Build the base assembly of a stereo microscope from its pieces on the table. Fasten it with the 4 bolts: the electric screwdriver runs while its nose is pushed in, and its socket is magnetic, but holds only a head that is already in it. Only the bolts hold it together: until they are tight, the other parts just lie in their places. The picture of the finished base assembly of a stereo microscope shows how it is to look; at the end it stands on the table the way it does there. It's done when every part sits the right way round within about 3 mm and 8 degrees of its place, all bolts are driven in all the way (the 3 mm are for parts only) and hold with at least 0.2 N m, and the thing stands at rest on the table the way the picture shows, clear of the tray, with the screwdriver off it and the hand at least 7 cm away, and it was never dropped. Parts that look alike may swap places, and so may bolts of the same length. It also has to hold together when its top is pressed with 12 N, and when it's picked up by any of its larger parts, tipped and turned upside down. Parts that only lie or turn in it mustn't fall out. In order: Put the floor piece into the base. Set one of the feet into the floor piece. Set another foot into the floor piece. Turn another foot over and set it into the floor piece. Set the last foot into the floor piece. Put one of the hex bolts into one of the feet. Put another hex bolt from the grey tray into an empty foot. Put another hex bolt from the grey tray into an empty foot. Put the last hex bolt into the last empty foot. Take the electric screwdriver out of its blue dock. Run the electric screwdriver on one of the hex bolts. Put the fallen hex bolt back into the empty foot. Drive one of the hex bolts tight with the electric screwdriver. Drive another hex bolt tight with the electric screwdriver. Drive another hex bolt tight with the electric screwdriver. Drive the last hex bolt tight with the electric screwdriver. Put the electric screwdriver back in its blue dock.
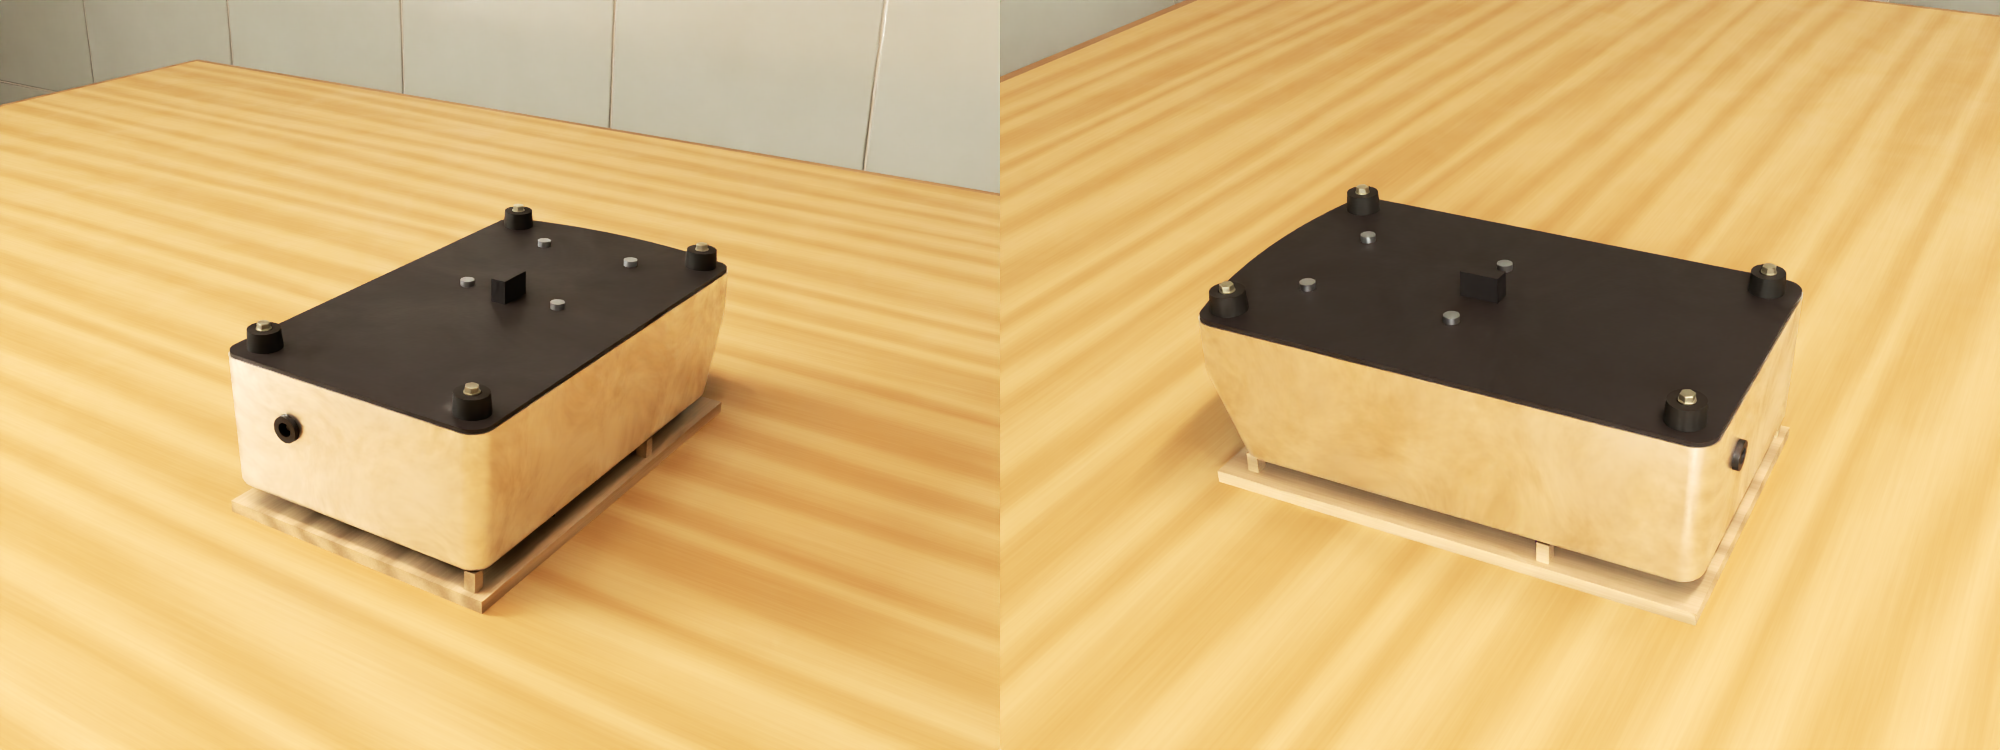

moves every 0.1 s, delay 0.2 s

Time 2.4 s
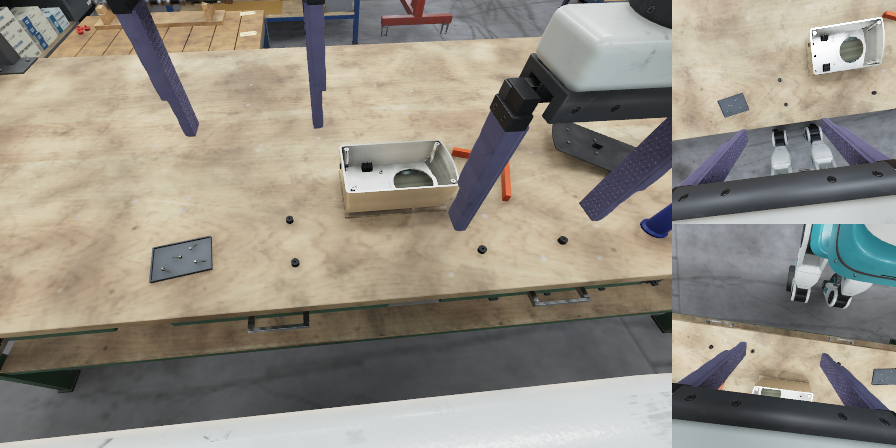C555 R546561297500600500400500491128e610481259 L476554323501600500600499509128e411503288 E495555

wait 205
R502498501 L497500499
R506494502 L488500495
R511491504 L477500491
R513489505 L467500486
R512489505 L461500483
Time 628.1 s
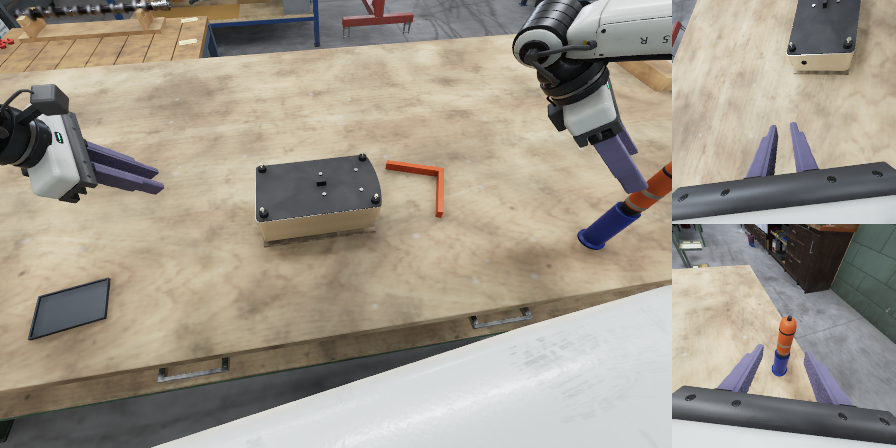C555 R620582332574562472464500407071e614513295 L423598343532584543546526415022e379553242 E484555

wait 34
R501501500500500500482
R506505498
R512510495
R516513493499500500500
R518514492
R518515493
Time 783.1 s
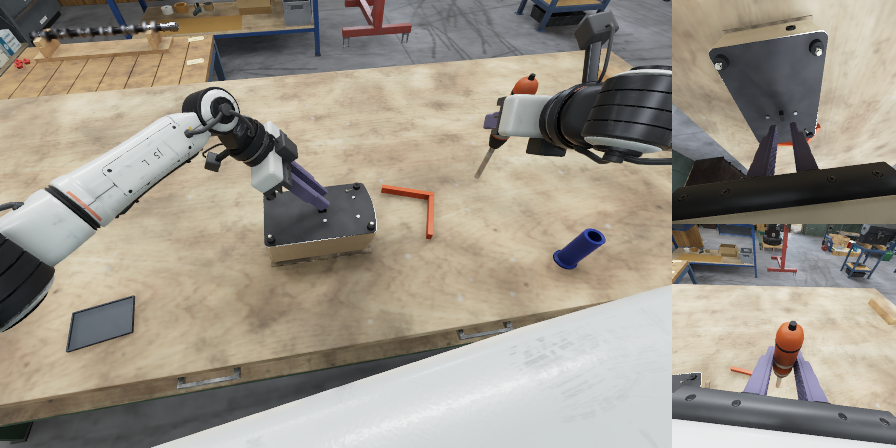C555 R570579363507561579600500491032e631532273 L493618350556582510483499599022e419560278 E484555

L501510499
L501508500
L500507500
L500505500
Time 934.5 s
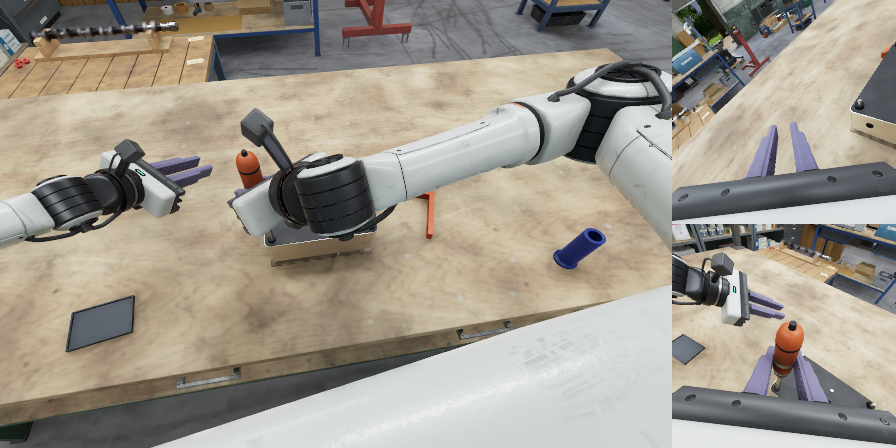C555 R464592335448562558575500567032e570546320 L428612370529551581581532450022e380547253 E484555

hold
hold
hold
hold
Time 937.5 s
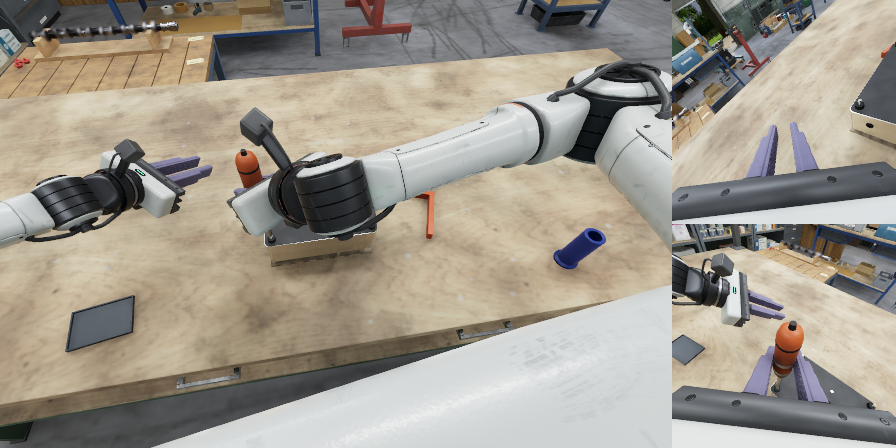C555 R463592335448562558574500567032e570546320 L428612370529551581581532450022e380547253 E484555

R502501501500514500500
R503501502500516500500
R502501502500517500500
R503501502500517500500
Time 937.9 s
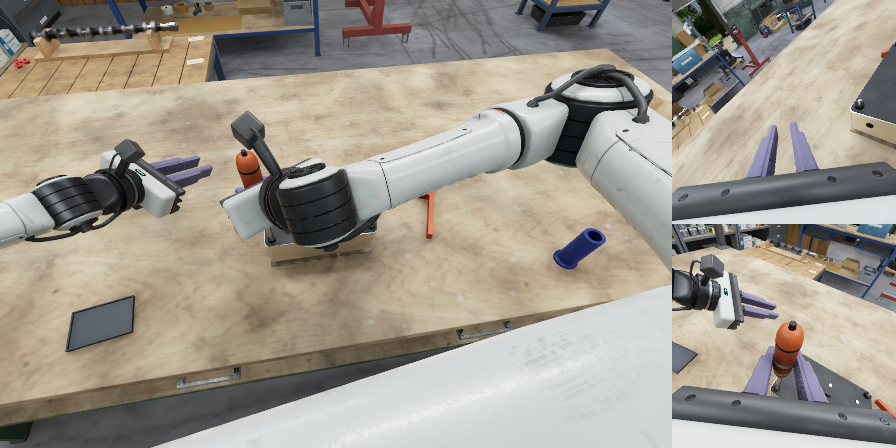C555 R464592336456562565583500556032e564548320 L428612370529551581581532451022e380547253 E484555

R503501501500517500500
R503501501500517500500
R503500501500517500500
R503500501500517500500
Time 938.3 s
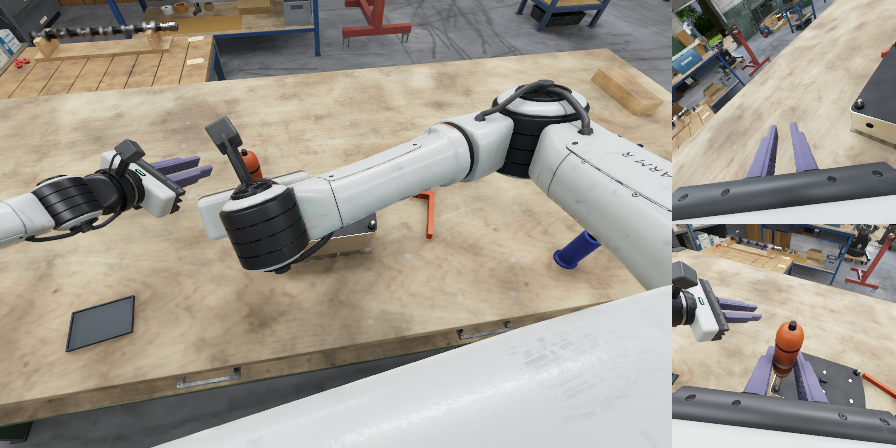C555 R465592336474562574594500533032e551551319 L428612370529551581581532451022e380547253 E484555

R503500500500517500500
R502500500500515500500
R502500500500512500500
R502500500500508500500
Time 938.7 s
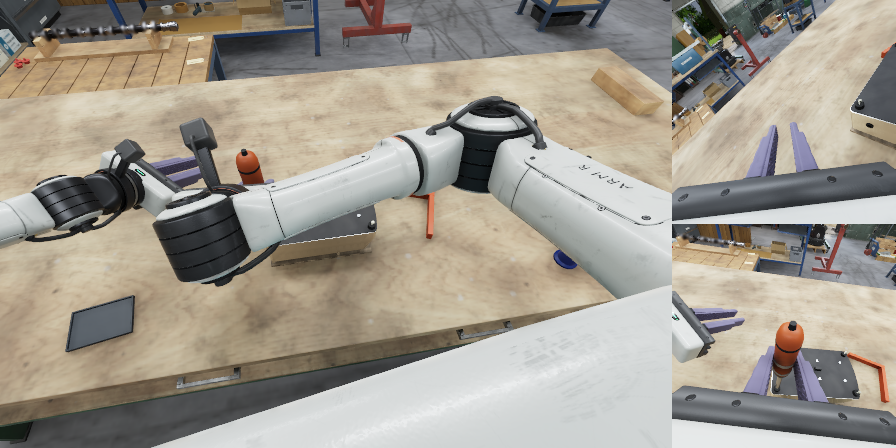C555 R467592337494562578600500507032e539554316 L428612370529551581581532451022e380547253 E484555

hold
hold
hold
hold
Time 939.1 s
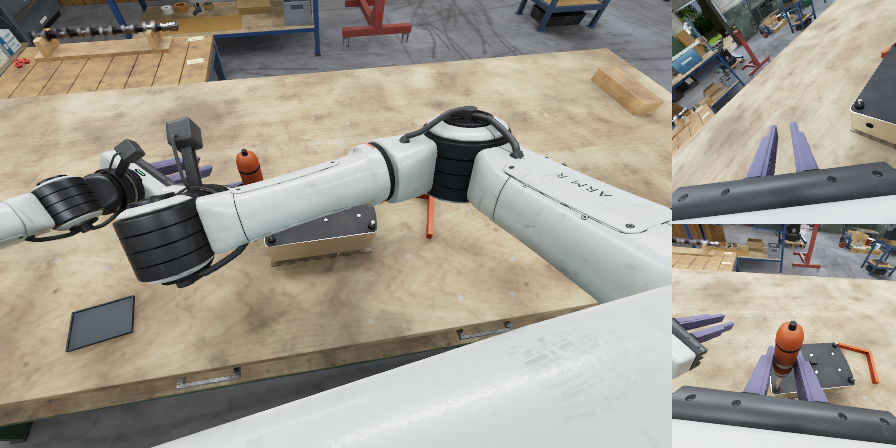C555 R467592337504562578600500494032e534555314 L428612370529551581581532451022e380547253 E484555

Re499492502
hold
hold
R500501500
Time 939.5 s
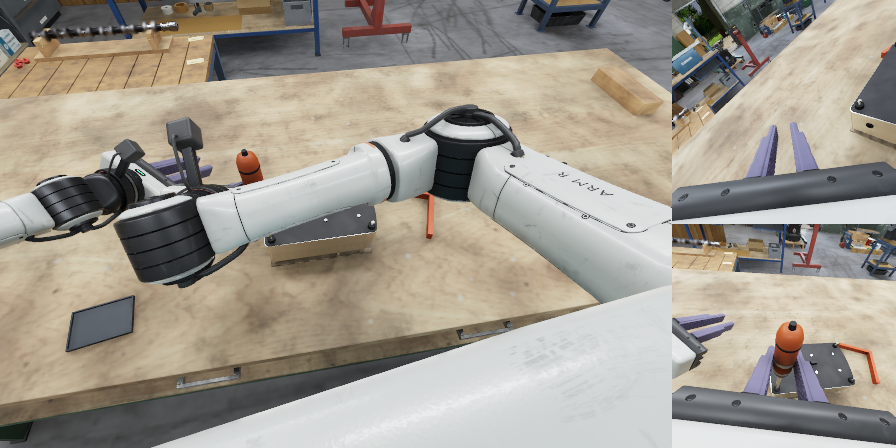C555 R467592337504562578600500495032e534554314 L428612370529551581581532450022e380547253 E484555

hold
R500500500
hold
hold
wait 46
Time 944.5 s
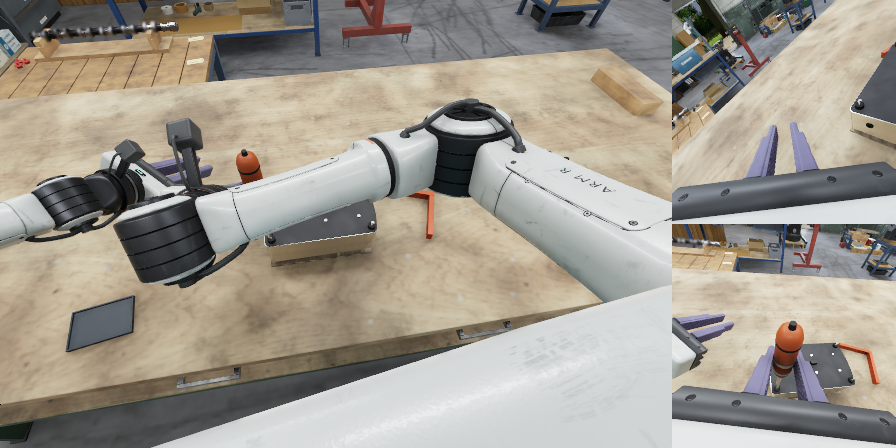C555 R467593337504562578600500495032e534553314 L428612370529551581581532450022e380547253 E484555

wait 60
R500498500e499495501
R500496500e498491502
Re498490502
R499498499
hold
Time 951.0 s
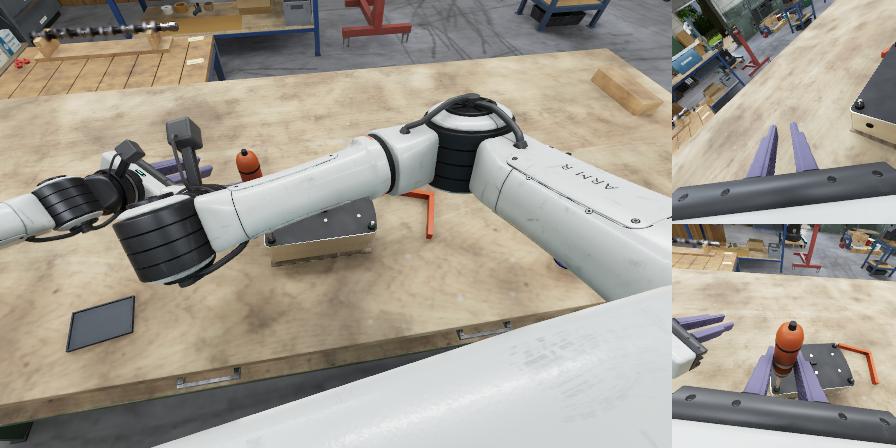C555 R467592337504562578600499495032e533552315 L428612370529551581581532450022e380547253 E484555

hold
hold
hold
hold
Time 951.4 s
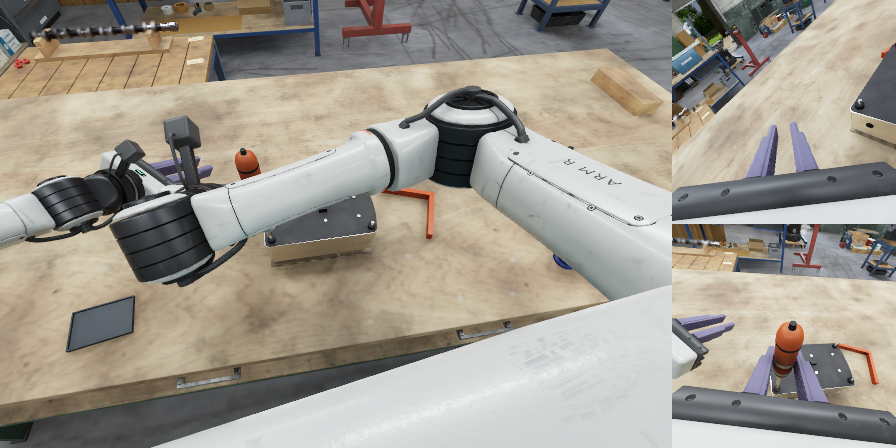C555 R467592337504562578600500495032e533550315 L428612370529551581581532451022e380547253 E484555

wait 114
Re499495501
R500499499
Re498493501
hold
hold
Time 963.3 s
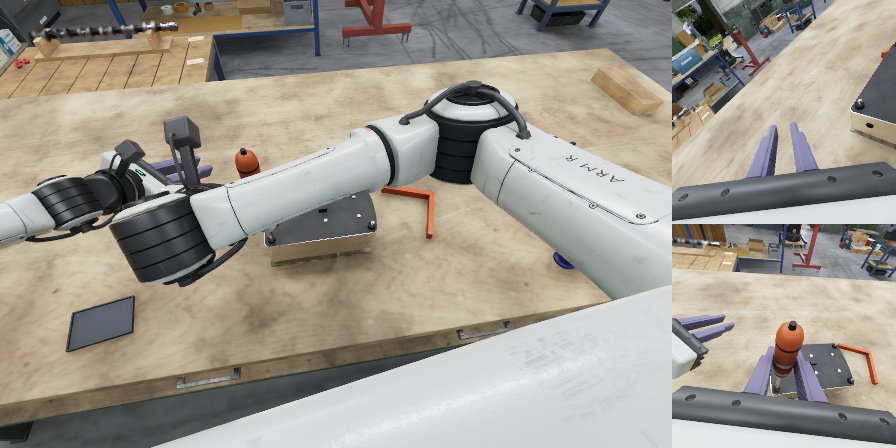C555 R467592337504562578600499495032e533549315 L428612370529551581581532450022e380547253 E484555

hold
hold
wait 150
R500501500e499494501
hold
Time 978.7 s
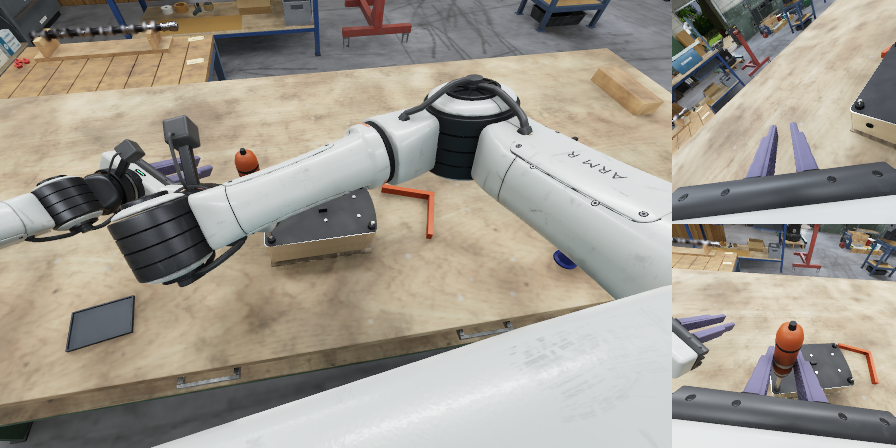C555 R467592336504562578600500495032e533548315 L428612370529551581581532450022e380547253 E484555

R500501499e498492501
R500501499e498491501
R500501500e498491501
R500501500
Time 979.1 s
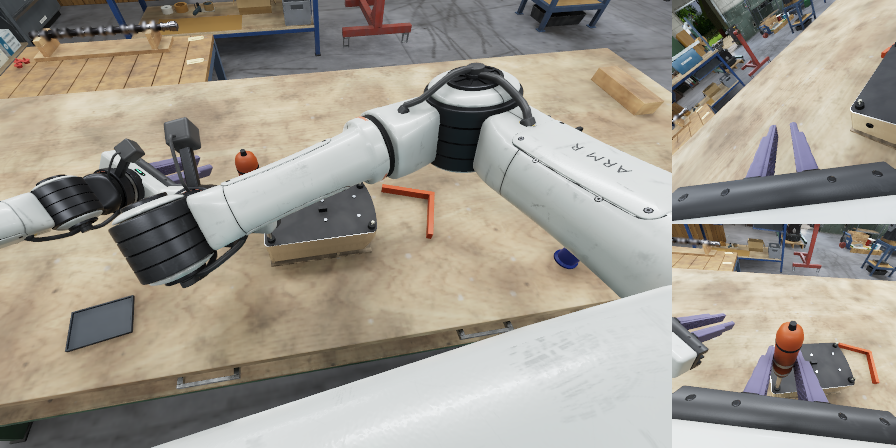C555 R467592336504562578600500495032e532545316 L428612370529551581581532450022e380547253 E484555

Re498493500
R500499500e500500500 L500500500
hold
hold
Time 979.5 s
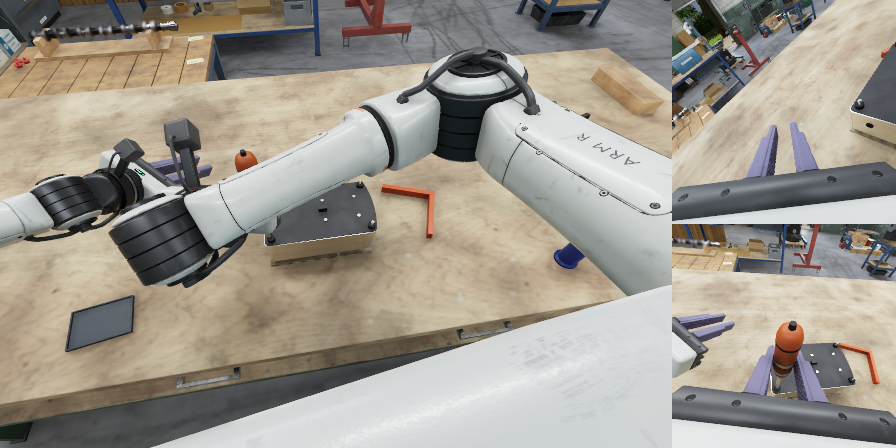C555 R467592336504562578600500495032e532542316 L428612370529551581581532451022e380547253 E484555

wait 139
R500500499
hold
R500501499500499500500
R499502500500495500500
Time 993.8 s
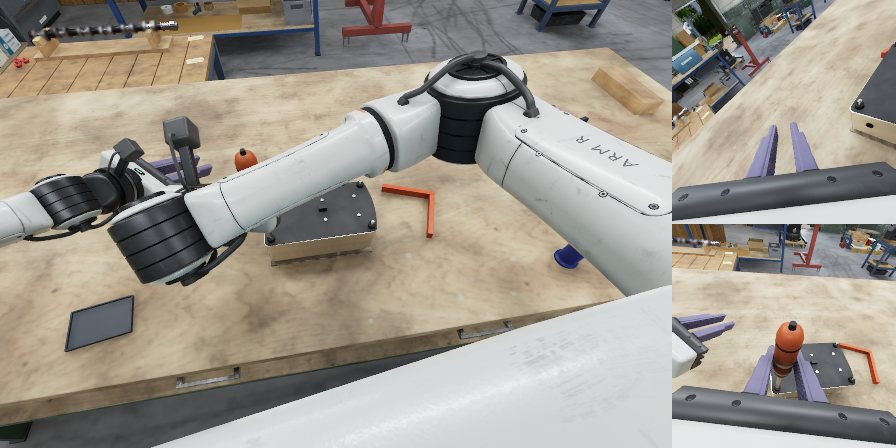C555 R470597333504562578600500495032e535548312 L431617366529551581581532450022e383552249 E484555

R499502500500490500500
R498501500500486500500
R497500500500484500500
R497500499499483500500
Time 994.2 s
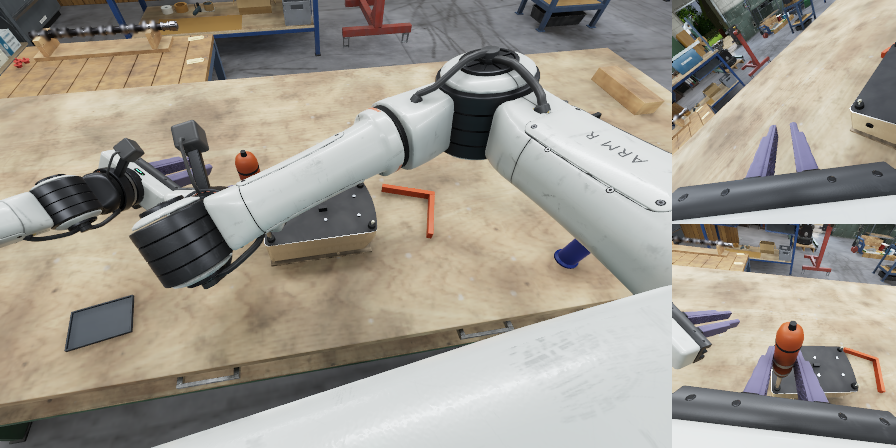C555 R470598333496562579600500505032e538547313 L431617366529551581581532450022e383552249 E484555

R497500499499483500500
R497500499500483500500
R497500498500483500500
R497501498499483500500
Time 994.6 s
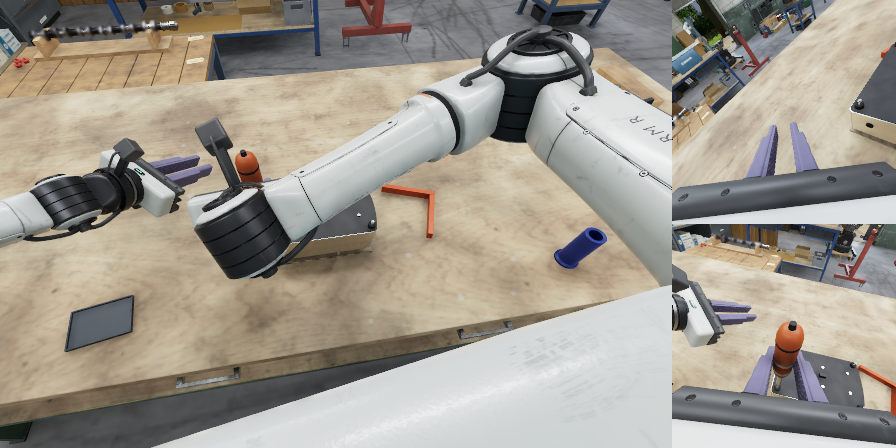C555 R469598332476562575595500531032e549544317 L431617366529551581581532450022e383552249 E484555

R497501498499483500500
R497501498500483500500
R498501498500485500500
R499500499499489500500
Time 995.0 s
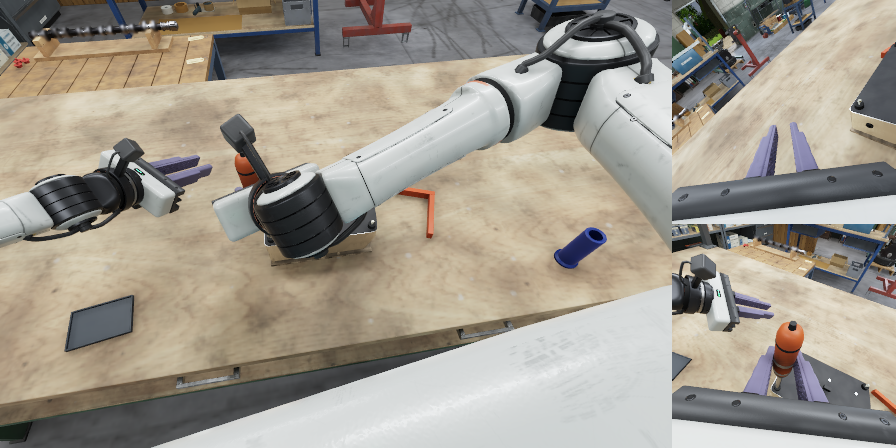C555 R467598331457562566584500555032e562542318 L431617366529551581581532450022e383552249 E484555

R499500499499493500500
R499500499500497500500
hold
R500500500
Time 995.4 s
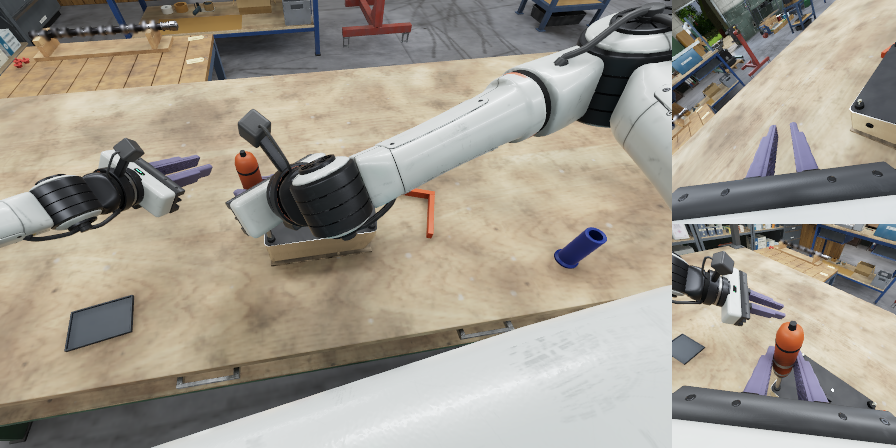C555 R467598331448562559575500567032e571540317 L431617366529551581581532450022e383552249 E484555

hold
Re508534496
hold
hold
